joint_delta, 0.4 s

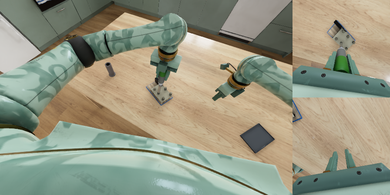R joints 56 56 -62 106 103 -109 39, 441 -300 122, 0 0 -100, 66 -75 0, 23. L joints 78 10 -76 90 116 -124 107, 452 -2 204, -1 0 -100, -22 -97 0, 31. Torso joints 344. Base. Camera 126 12 601, 45 9 -89, 19 -98 0

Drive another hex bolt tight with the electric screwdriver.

R500501500501500500500500 L505500497504505499506469 B500500500
